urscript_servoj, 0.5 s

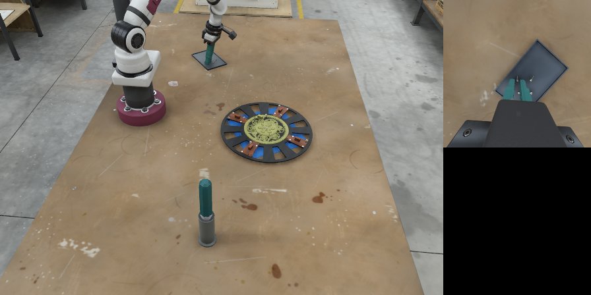R joints -55 47 101 7 43 -132, 196 355 776, -18 6 -98, 32 95 0, 11. Camera 385 -996 1563, -7 72 -69, 100 10 0
servoj([-0.9571, 0.8134, 1.7575, 0.1168, 0.7503, -2.3065])
rq_move(220)

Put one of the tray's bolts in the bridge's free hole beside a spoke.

servoj([-0.9578, 0.8158, 1.7545, 0.1167, 0.7508, -2.3060])
rq_move(255)
